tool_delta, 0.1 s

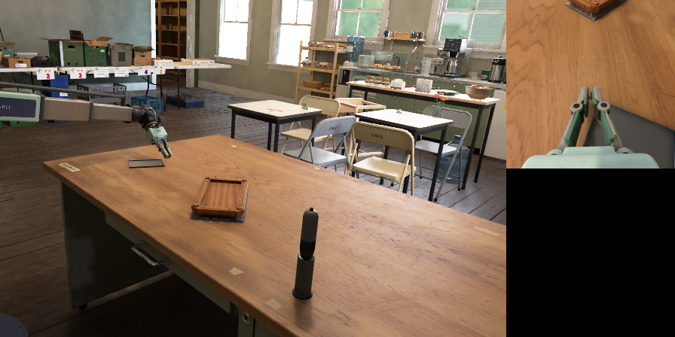R -341 526 1760, 55 62 -57, -72 0 -69, 6. Base. Camera 578, 2 31 95, 100 -6 0

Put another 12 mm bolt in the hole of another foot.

R547490543500482500494
